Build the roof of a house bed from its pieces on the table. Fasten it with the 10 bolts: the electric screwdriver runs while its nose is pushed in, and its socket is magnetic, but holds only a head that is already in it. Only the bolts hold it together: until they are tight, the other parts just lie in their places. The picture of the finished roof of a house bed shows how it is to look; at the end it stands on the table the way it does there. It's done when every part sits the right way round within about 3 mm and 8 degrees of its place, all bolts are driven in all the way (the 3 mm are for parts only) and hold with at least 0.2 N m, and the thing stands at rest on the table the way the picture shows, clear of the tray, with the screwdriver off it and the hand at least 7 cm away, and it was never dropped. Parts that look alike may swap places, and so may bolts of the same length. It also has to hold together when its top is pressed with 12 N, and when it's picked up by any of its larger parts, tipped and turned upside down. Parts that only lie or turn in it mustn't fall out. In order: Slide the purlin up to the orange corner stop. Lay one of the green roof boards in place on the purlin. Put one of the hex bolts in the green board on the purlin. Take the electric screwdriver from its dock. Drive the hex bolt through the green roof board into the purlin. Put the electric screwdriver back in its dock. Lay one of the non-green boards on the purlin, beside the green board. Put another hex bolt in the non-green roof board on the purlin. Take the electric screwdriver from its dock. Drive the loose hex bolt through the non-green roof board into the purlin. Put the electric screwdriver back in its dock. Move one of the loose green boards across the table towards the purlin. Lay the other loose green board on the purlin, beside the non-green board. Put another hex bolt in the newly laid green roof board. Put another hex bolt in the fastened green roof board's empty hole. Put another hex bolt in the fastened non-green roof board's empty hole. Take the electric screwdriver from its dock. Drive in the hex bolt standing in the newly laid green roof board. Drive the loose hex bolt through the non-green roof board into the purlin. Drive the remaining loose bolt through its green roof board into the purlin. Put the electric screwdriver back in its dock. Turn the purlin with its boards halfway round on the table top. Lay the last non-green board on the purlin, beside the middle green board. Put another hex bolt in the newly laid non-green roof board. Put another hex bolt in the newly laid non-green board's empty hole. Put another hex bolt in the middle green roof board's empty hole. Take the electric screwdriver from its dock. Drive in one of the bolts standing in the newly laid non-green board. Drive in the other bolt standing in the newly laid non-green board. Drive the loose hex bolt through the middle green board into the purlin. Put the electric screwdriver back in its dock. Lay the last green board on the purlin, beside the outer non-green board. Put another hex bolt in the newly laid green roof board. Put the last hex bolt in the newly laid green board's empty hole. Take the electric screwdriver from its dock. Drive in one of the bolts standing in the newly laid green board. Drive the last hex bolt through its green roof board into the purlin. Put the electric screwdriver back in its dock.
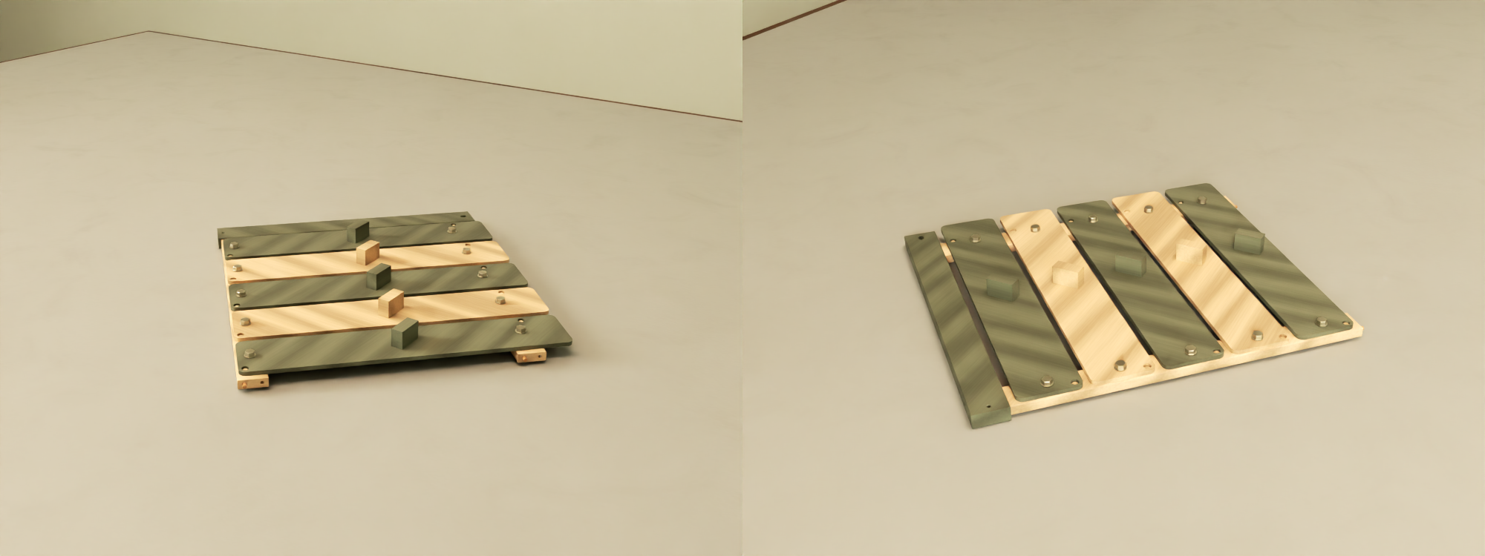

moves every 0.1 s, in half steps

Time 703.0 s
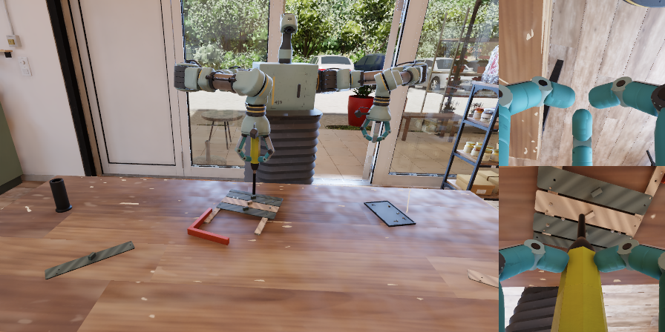C523 R508584463500600500417500556025t500479632i517510632m482510632e446525502 L631586528499600499438501578015t500515632i513492633m486492633e679522573

B486526516
B492515509
hold
Rm512492491
